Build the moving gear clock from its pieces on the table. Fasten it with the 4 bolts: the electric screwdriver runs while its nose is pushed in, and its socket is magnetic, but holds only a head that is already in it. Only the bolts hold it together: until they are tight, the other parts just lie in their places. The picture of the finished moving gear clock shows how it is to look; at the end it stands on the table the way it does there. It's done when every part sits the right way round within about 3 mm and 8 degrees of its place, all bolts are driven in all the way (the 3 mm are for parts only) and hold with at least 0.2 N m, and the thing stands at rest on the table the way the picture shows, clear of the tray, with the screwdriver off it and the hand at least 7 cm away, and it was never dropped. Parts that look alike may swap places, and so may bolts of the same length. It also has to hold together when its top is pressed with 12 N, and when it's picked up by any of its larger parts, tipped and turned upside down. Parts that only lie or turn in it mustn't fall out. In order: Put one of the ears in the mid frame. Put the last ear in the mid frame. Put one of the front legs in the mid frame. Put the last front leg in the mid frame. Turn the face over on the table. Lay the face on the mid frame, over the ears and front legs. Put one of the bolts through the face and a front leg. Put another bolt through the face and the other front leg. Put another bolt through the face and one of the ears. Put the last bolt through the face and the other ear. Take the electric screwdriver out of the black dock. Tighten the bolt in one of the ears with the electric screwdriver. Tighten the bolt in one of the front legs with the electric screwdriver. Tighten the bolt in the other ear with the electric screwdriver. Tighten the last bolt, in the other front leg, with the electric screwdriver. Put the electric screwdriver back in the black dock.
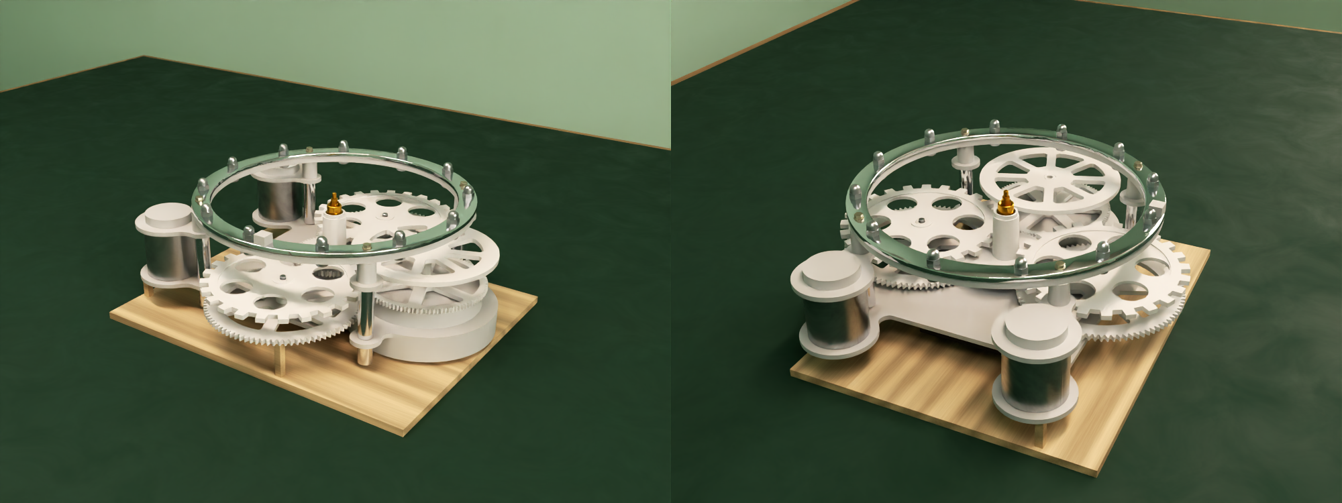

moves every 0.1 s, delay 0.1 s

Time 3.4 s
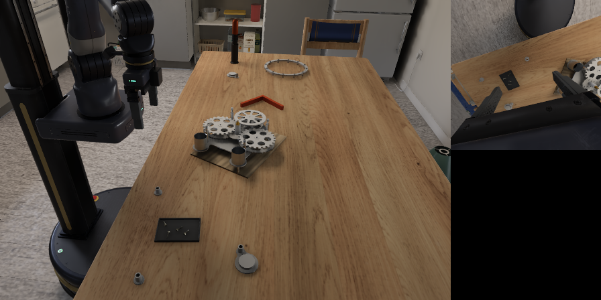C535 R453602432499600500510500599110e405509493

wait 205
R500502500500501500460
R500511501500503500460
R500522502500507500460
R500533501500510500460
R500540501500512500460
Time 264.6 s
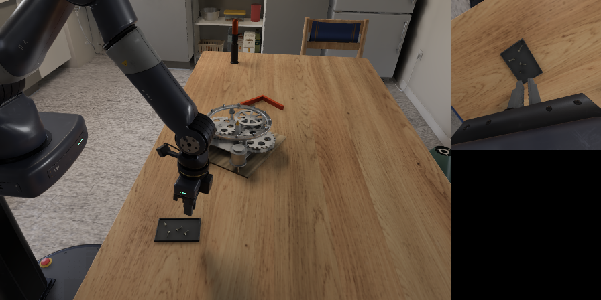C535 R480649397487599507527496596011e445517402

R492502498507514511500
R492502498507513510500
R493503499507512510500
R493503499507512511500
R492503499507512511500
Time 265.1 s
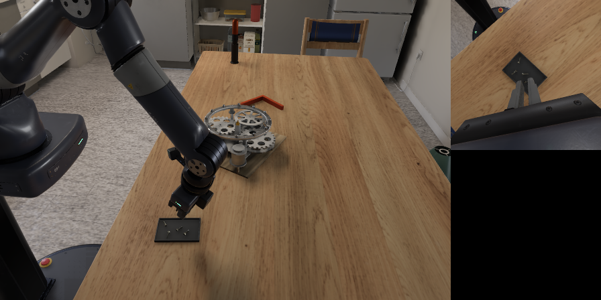C535 R476650396471592525551493586011e448525395

R492503498508512510500
R492503498509512510500
R493503498509512511500
R493503498509511511500
R493503498509511510500
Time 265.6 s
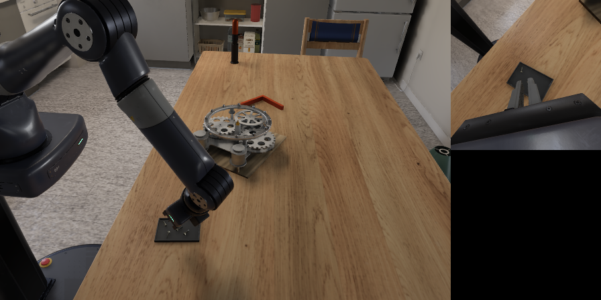C535 R472652395461579546571494570011e451535386

R492503498509511510500
R492503499509510510500
R492503499510509509500
R493504499510509509500
R494509498508507508500
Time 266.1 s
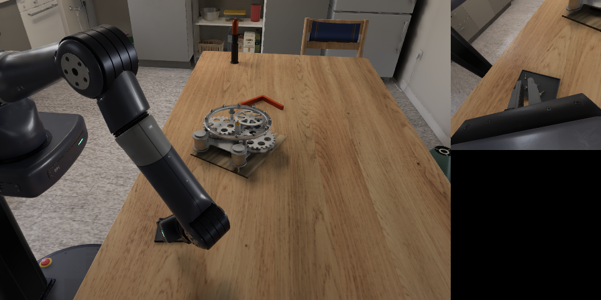C535 R469654394458561567584498554011e451547377

R495513499506505505500
R496516500504503503500
R498517500
R499511501
hold
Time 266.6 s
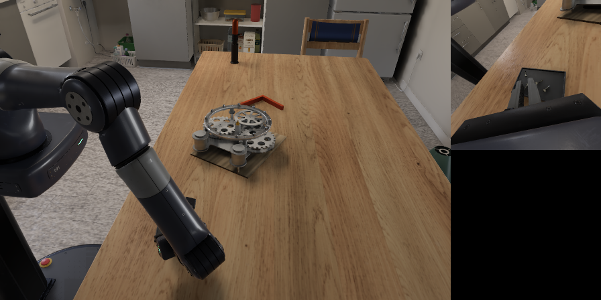C535 R467662393458552574587501549011e451559372

hold
R499499500
hold
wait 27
R497500504
R494500511500501500500
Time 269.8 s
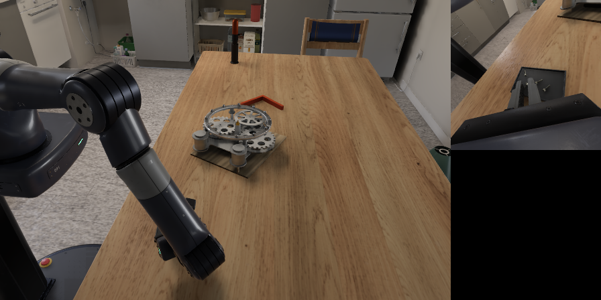C535 R467662394458553574587501549011e452560372

R492500516
R491501518500502499500
R492503515
R494505510
R496504505
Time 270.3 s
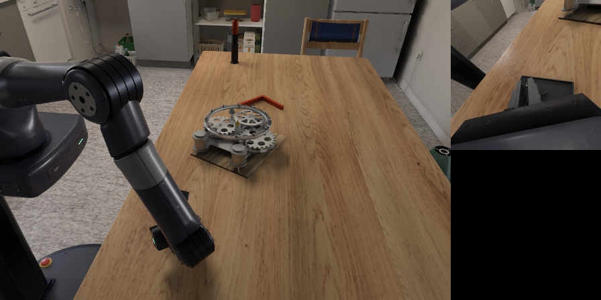C535 R463663402460553575588500547011e452557375

hold
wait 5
R499500500
R499501501
R499502501
R499501501
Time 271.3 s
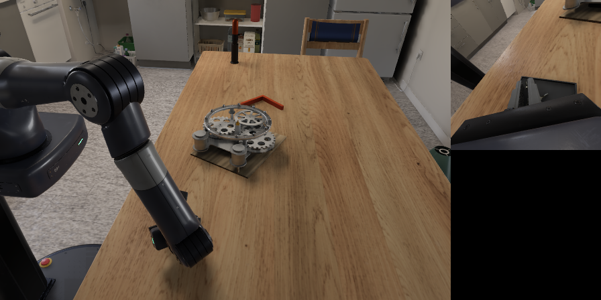C535 R463665402460553575588500547011e453558375

R499501501
R498501501
R498501501
R498501501
R498501501
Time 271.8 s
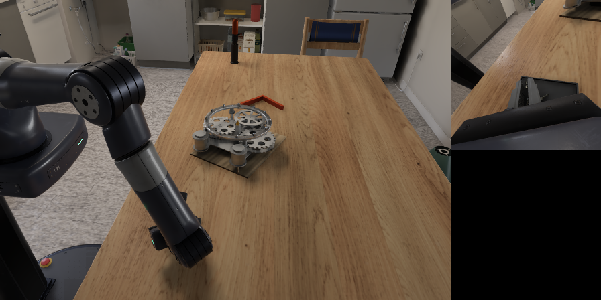C535 R462666403460553575588500547011e453558375

R498501501
R499499500
hold
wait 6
R500500500500500500489
hold
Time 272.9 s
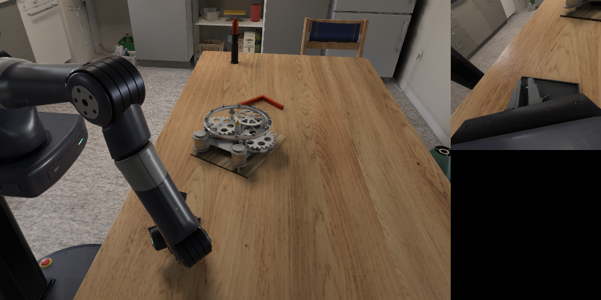C535 R462666403460553575588500547011e453558375

hold
hold
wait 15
R499498500
R499490500
R500479501499500500500
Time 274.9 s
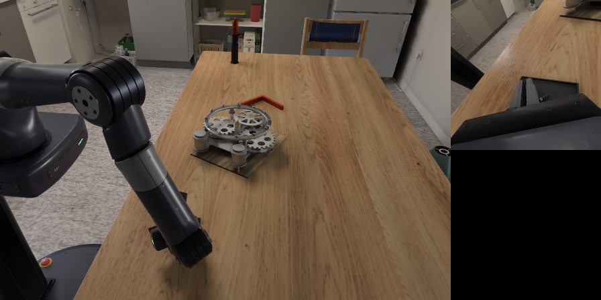C535 R462666403460553575588500547006e453558375

R504474505497498500500
R508475510494495500500
R512480516490492499500
R516486522487490497500
R518489524486489496500
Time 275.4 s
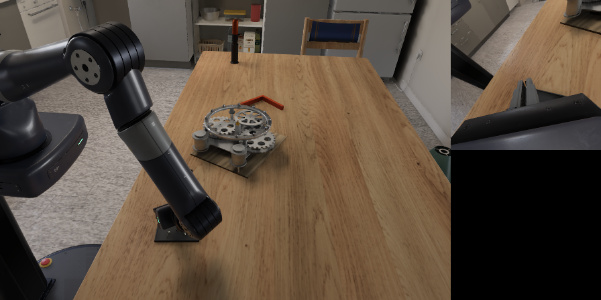C535 R465654407456560567585504553006e453545383

R518490523486489496500
R518490523486490494500
R517489524487490493500
R517489524487489492500
R520490525487489491500
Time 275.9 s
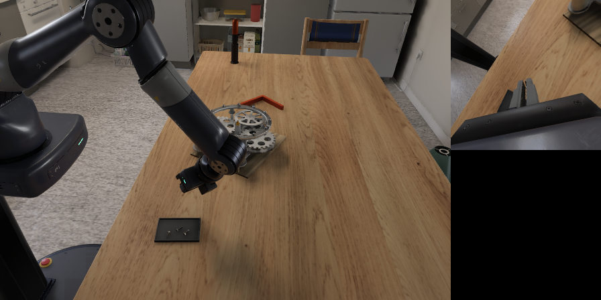C535 R476649420452579539574512567006e455534405

R520491525488490491500
R518490524489490490500
R518490524490489489500
R518490524490489488500
R517490524491489488500
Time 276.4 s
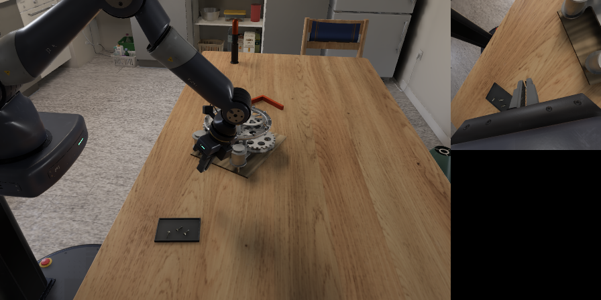C535 R486644434463592510561516577006e452526423

R517489524492489487500
R517490523493490487500
R517490523494490486500
R517490523495489486500
R517490522495489486500
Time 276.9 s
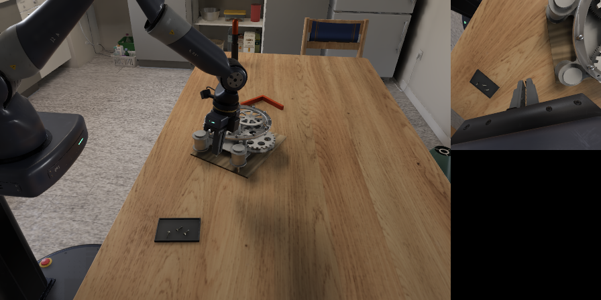C535 R496639447487599491548514586006e446521437

R518490523496488486500
R517491523498488486500
R517491523499488485500
R517491522500488485500
R517491520501488486500
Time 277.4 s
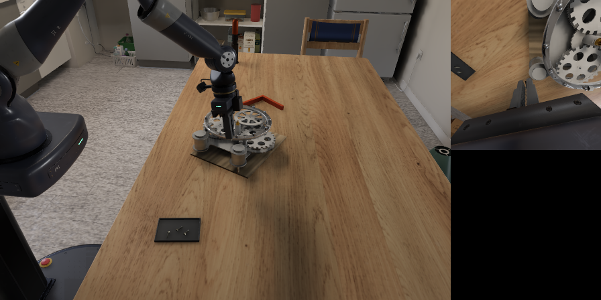C535 R506634461516598486531509595006e441517445

R517491520501488486500
R514496517501490489500
R510503514502492491500
R506511508502495495500
R502515503501498498500
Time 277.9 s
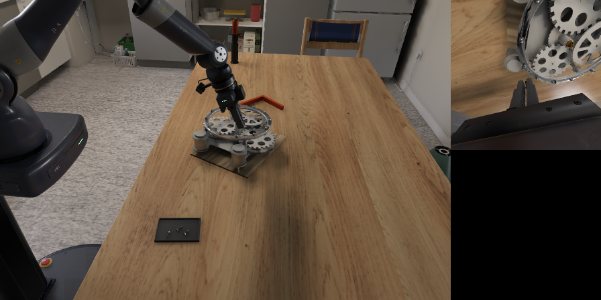C535 R515632471539592493513502599006e439517449

R500511500
hold
hold
hold
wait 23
R500500500
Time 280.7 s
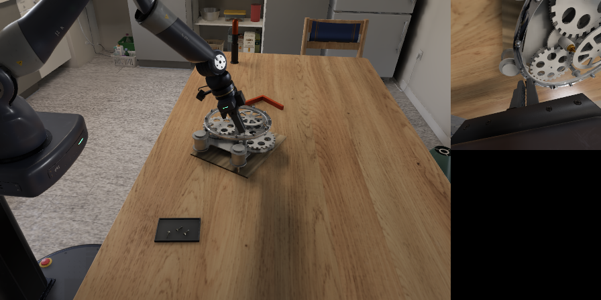C535 R515637472541591495511501599006e440520450

R500501500
R500503500
R499503500
R499502499
R499501499
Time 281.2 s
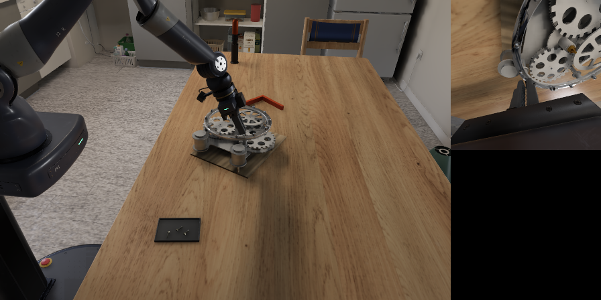C535 R515638473541591495511501599006e441521451

R499501499
R500501499
hold
R499500499
R499500499
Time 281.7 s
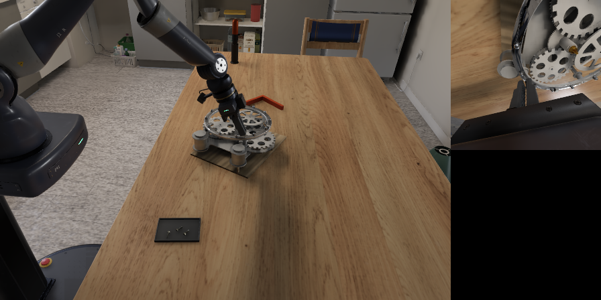C535 R516639472541591495511501599006e442522451

R499501500
hold
R499501499
hold
R499501499
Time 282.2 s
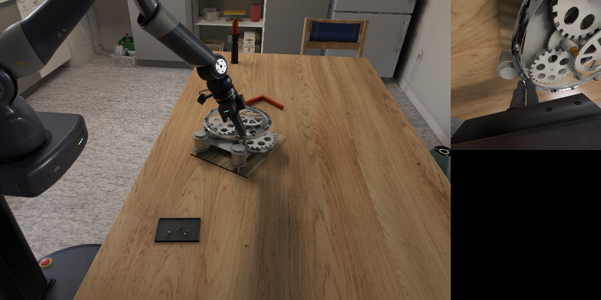C535 R516640472541591495511501599006e442522451

R499501499
R499502499
R499503499
R499499499
hold
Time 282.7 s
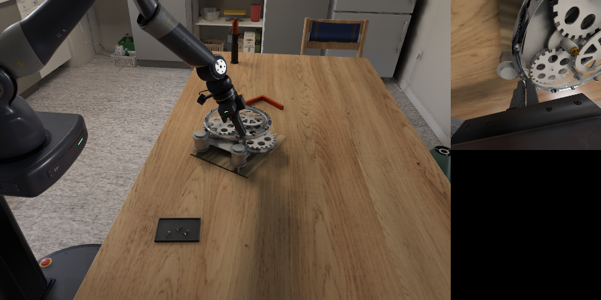C535 R516640472541591495511501599006e442522451

hold
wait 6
R498500499
R498501500
R497502500
hold
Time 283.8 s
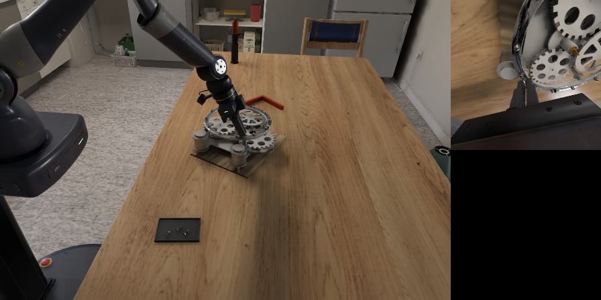C535 R516640472541591495511501599006e442522451

hold
R498501500
hold
hold
hold
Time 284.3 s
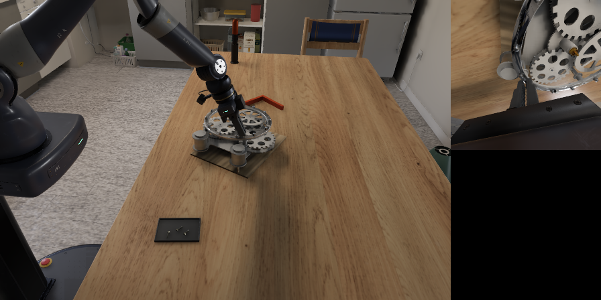C535 R515640473541591495511501599006e442522451

hold
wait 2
R499499499
R499500499
R499501499
R499502499
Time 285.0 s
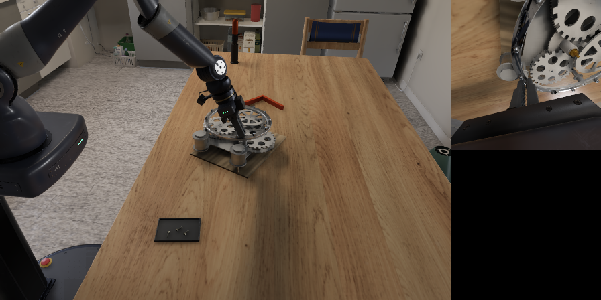C535 R515641473541591495511501599006e442523451

hold
hold
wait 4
R499499499500500500514
R499499499500500500506
hold
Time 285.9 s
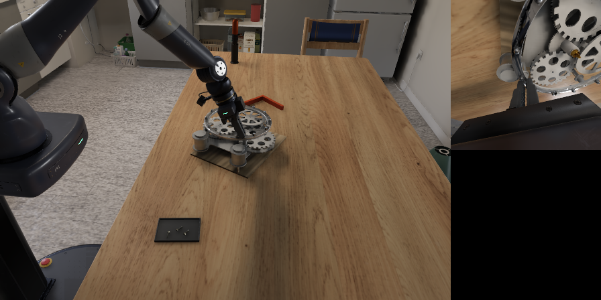C535 R515642473541591495511501599011e442523451

hold
R499499500
hold
hold
hold
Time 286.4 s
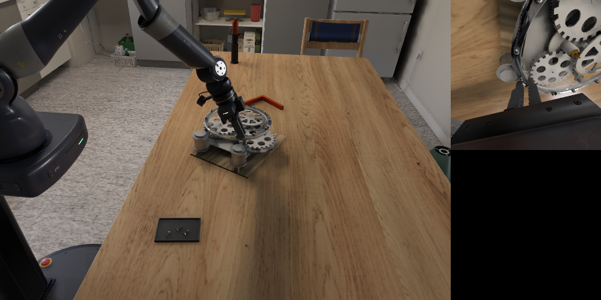C535 R515642473541591495511501599012e442523451

hold
hold
hold
hold
hold
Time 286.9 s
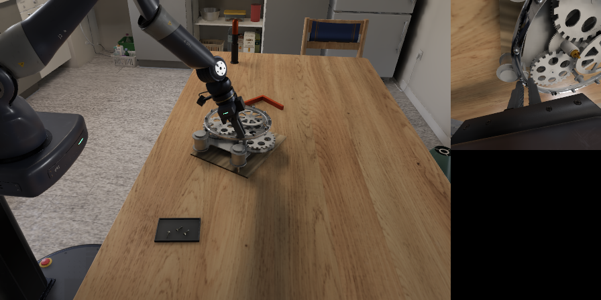C535 R515642473541591495511501599012e442523451

hold
hold
hold
hold
hold
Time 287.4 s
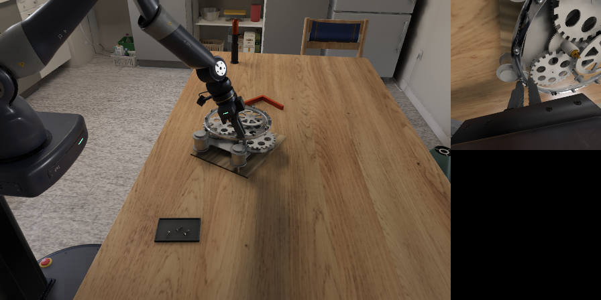C535 R515642473541591495511501599012e442523451

hold
hold
hold
hold
hold
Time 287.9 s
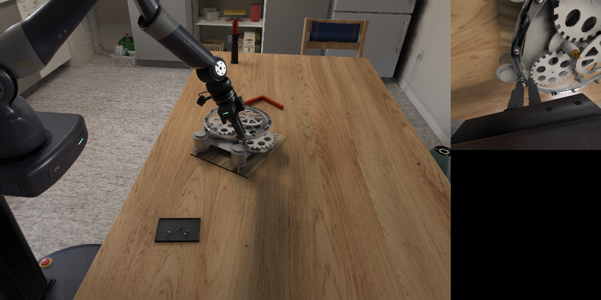C535 R515642473541591495511501599012e442523451

hold
hold
hold
hold
hold
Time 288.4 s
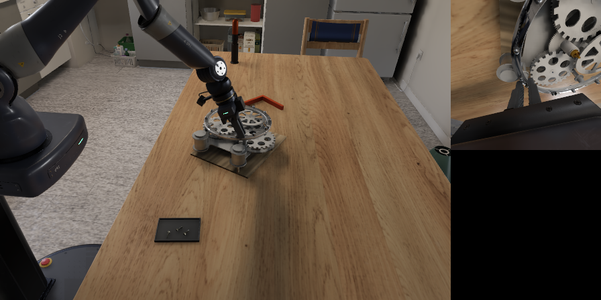C535 R515642473541591495511501599012e442523451

hold
hold
hold
hold
hold
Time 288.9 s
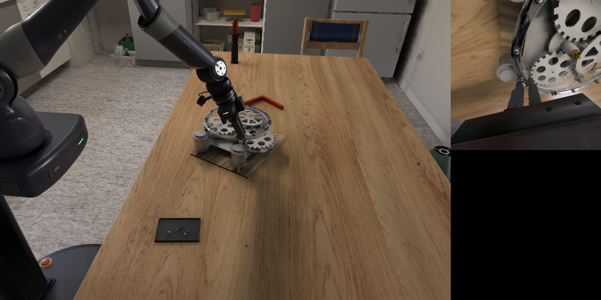C535 R515642473541591495511501599012e442523451

hold
hold
hold
hold
hold
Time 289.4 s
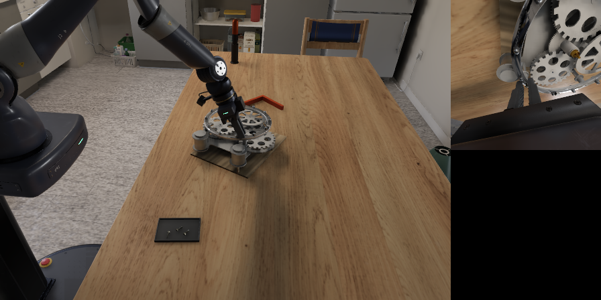C535 R515642473541591495511501599012e442523451

hold
hold
hold
hold
hold
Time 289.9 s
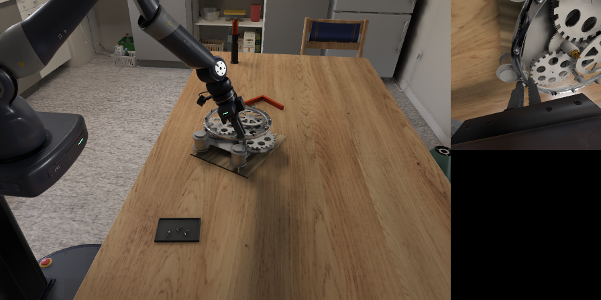C535 R515642473541591495511501599012e442523451

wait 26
R499498499
R499490499
R497481497500501501503
R493481492501506504500
R490488486502511506496
